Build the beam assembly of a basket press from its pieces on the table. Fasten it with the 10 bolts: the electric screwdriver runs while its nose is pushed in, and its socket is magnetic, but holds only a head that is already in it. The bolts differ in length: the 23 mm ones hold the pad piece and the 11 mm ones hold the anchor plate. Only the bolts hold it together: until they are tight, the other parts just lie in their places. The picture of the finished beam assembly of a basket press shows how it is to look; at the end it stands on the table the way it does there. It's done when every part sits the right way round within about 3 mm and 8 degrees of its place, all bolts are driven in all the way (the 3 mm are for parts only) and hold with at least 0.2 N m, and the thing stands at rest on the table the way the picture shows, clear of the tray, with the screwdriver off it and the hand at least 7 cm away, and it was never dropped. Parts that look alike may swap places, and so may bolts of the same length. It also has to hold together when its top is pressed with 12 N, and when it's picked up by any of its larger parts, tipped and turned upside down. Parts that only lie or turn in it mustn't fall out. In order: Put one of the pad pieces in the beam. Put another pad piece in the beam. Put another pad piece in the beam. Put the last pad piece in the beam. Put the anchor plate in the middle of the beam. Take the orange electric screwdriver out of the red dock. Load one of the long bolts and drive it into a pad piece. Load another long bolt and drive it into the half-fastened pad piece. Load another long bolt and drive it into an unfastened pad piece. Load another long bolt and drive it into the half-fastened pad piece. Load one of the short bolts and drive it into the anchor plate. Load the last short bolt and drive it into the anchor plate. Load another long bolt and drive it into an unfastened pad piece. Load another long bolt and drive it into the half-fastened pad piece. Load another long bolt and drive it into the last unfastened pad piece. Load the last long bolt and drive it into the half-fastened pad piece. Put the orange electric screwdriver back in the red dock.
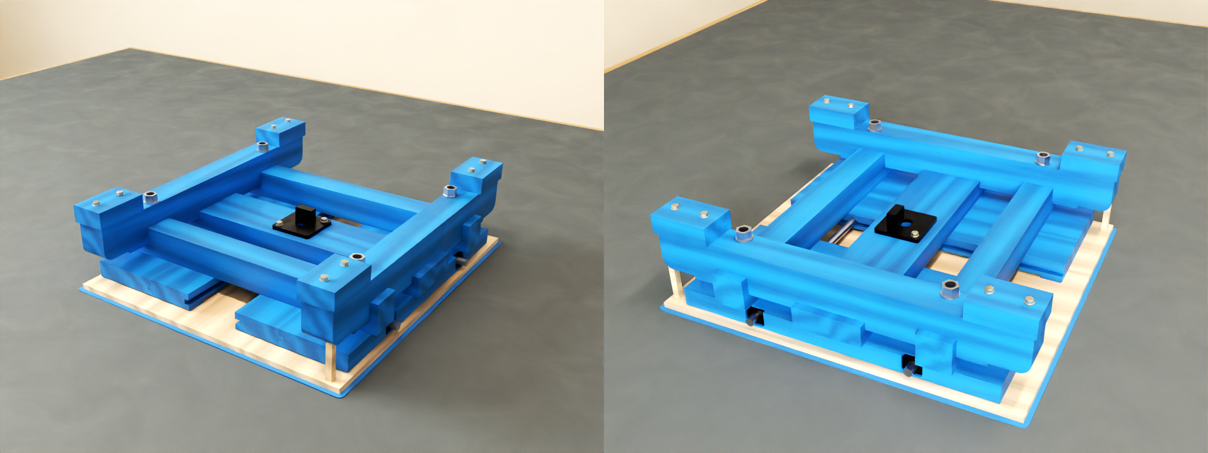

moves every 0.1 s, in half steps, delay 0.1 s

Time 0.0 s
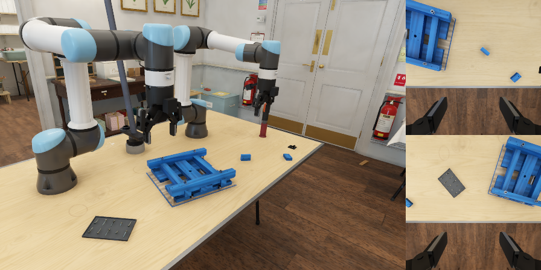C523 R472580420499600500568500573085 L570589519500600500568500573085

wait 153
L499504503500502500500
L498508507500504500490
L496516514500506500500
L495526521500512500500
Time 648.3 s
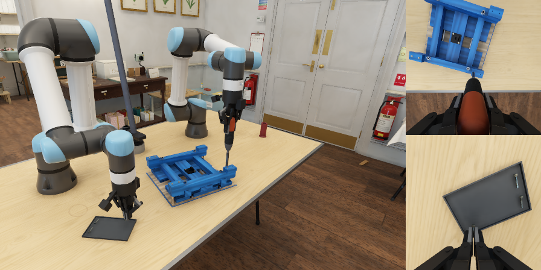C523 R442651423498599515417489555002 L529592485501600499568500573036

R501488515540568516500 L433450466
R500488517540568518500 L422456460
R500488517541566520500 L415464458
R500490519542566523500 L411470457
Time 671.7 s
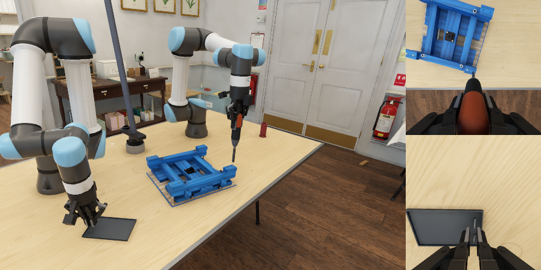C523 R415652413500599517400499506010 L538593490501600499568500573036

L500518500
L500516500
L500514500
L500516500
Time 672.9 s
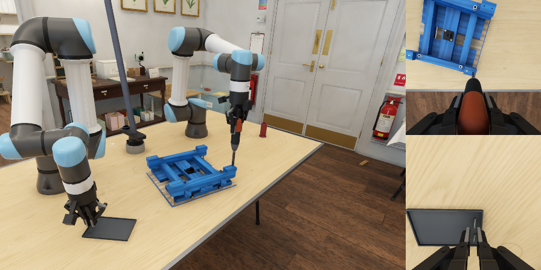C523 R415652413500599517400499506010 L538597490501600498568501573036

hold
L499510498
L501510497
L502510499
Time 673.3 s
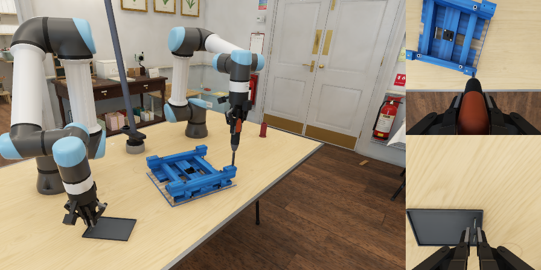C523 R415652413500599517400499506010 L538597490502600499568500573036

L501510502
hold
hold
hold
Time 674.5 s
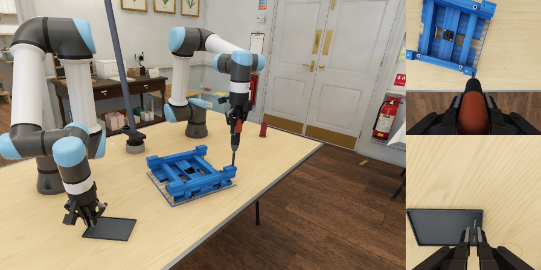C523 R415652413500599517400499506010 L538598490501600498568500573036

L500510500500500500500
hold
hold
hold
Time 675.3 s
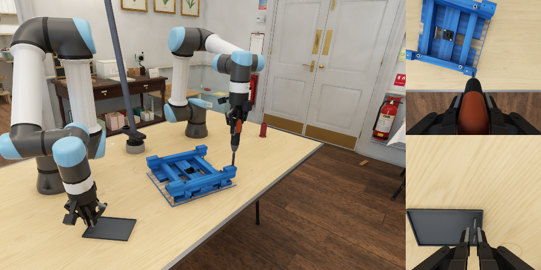C523 R415652413500599517400499506010 L538598490501600499568500573036

L500510500
hold
hold
L500510500
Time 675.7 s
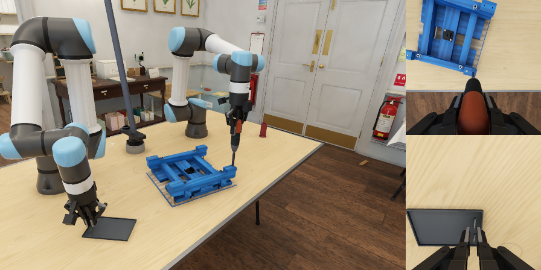C523 R415652413500599517400499506010 L538598490501600499568500573036

hold
hold
hold
hold
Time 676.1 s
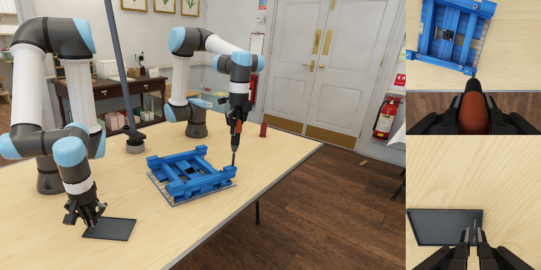C523 R415652413500599517400499506010 L538598490501600499568500573036

L500510500
hold
hold
hold
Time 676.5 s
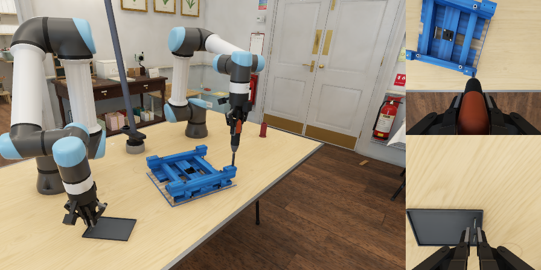C523 R415652413500599517400499506010 L538598490501600499568500573036

L500510500
hold
hold
hold
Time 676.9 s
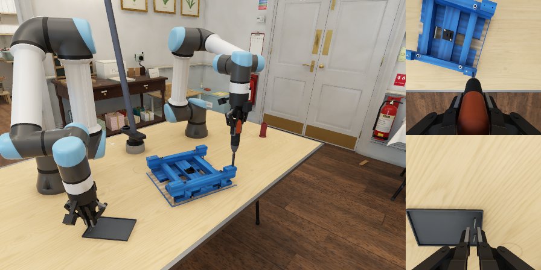C523 R415652413500599517400499506010 L538599490501600499568500573036

L500510500
hold
hold
hold
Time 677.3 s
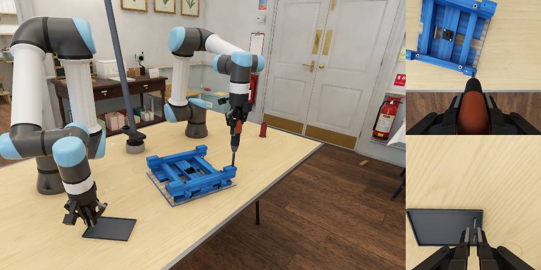C523 R415652413500599517400499506010 L538599490501600499567500574036

hold
hold
hold
hold
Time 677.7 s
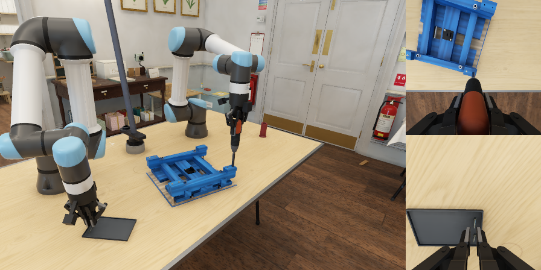C523 R415652413500599517400499506010 L538599490501600499568500573036

R500506500500502500500
R499510498500504500500
R497512499500504500500 L500512500
R500510500500504500500
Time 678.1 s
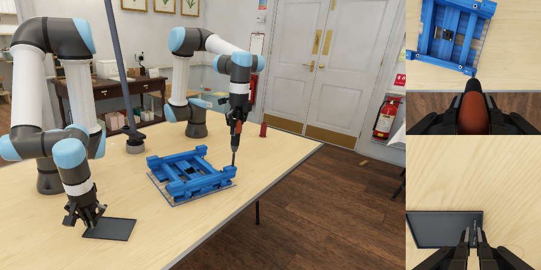C523 R415654413500599517400499508010 L538599490501600499568500573036

R500510500500504500500 L500510500
R499510498
hold
R502504499
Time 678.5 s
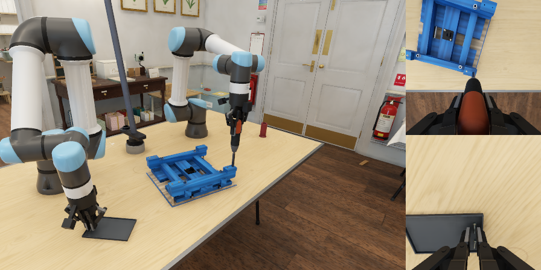C523 R415656413501598517400499510010 L538599490501600499568500573036

hold
R504504501
R506504500500496500500
R506504500500490500500
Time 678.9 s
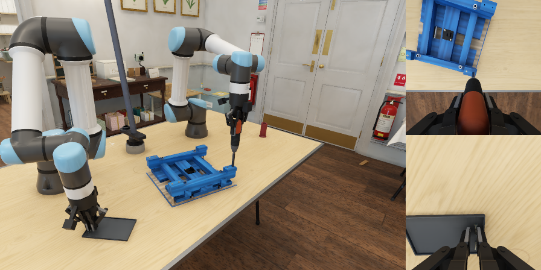C523 R416656413501598517400499508010 L538599490501600499568500573036

R506502500500488500500
R504500501500486500500
R504500501500484500500
R504500501499486498500
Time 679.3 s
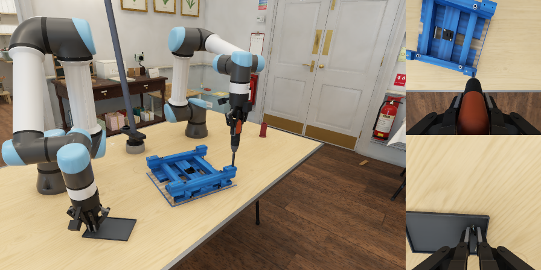C523 R417657413499598517400499497010 L538599490501600499568500573036

R501500502493492498500
R496500501487494500500
R496502501478494499500
R499504503474492499500
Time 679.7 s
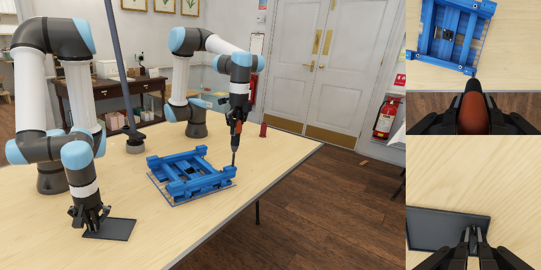C523 R416657413499600508400499492010 L538599490501600499568500573036

R501504502482494498500
R500504500
hold
hold
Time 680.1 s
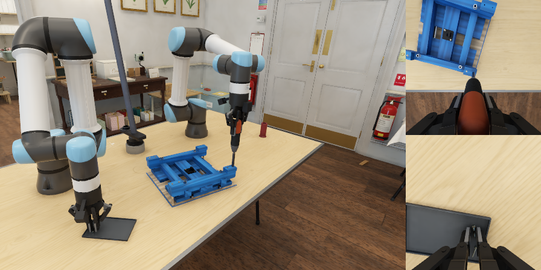C523 R416657413500600500401500489010 L538599490501600499568500573036

hold
R498502501
hold
hold
R500502500500500500497
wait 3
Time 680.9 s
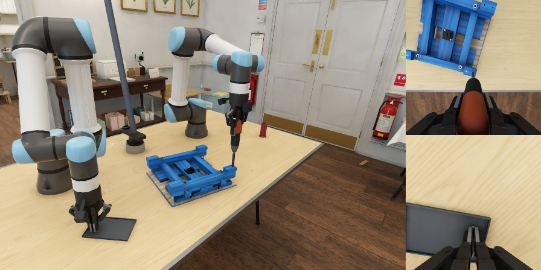C523 R417657413500600500401500489003 L538599490501600499568500573036

R500500500
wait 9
R500498500
R500498500500500500504
hold
hold
hold
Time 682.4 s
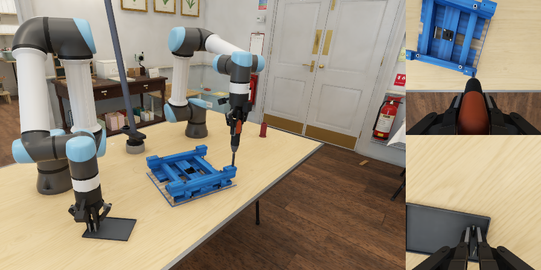C523 R417657413500600500401500489010 L538599490501600499568500573036

hold
R500502500
R500504500
hold
hold
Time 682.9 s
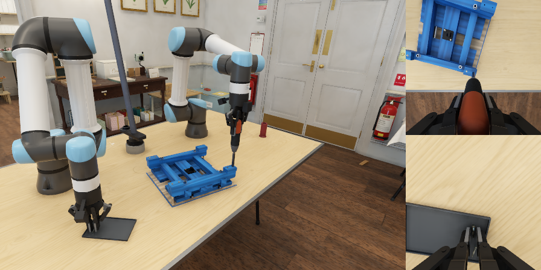C523 R417657413500600500401500489010 L538599490501600499568500573036

hold
hold
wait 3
R500502500501500502495
R500502500501500502495
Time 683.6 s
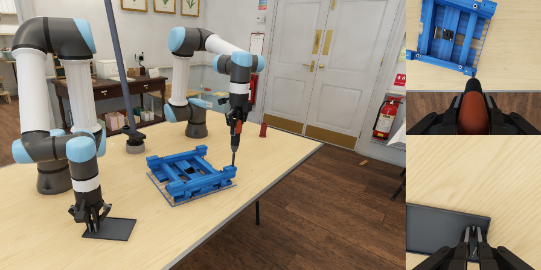C523 R417657413500600500401500489009 L538599490501600499568500573036

hold
hold
hold
hold
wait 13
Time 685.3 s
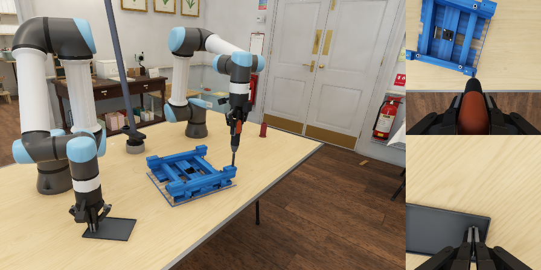C523 R417657413499600500401499489002 L538599490501600499568500573036

hold
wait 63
R500500500
R500496500 L500508500
R500488500502504499500 L500502500
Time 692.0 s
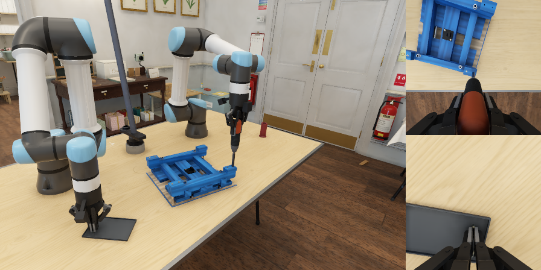C523 R416657413499600500401499489002 L538599490501600499568500573036

R501478502506514498500 L498492501
R501470502513526500500 L496482499
R504466505522542501500 L485468495
R507464508530556500500 L474448488
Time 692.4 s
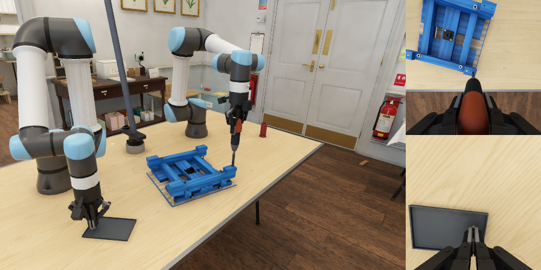C523 R417652413500600507400500504002 L537596489502600499568500573036

R508468510535564503500 L459446480
R510470511539570508500 L441448472
R514474516540572511500 L428454464
R517478519541570513500 L422462460
